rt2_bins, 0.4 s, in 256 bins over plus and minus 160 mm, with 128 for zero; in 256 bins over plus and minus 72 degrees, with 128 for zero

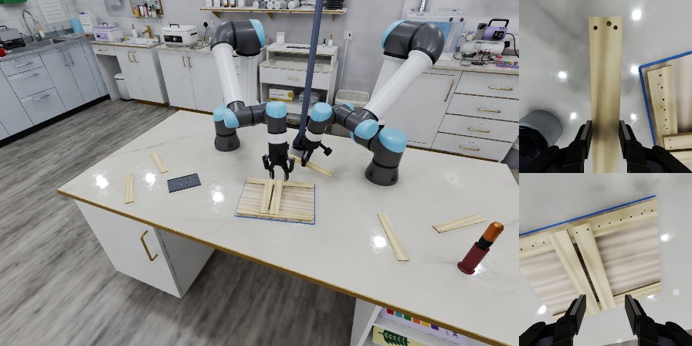R 384 10 127, 17 12 -98, 4 99 13, 54. L 181 74 90, -14 -19 -97, 99 -9 -12, 36. Camera 1223 292 805, -73 -32 -60, -39 92 -3

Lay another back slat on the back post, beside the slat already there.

0 139 134 180 178 126 90 94 181 165 154 110 165 153 159
